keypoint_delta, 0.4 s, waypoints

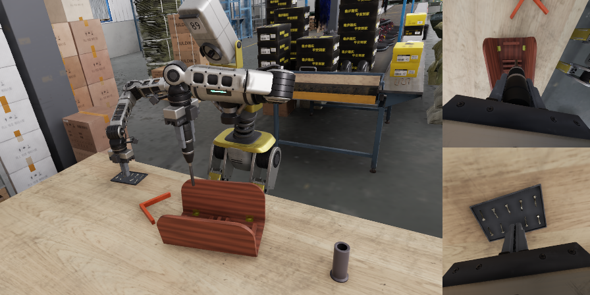R -506 666 1197, 1 100 -2, 90 -2 -44, 2. L -141 369 836, 0 100 0, 51 0 86, 38. Base. Camera 1462, -4 43 90, 100 10 0

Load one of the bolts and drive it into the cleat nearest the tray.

R512491452573490451567479467 L446512519482499466520499531 B500500500
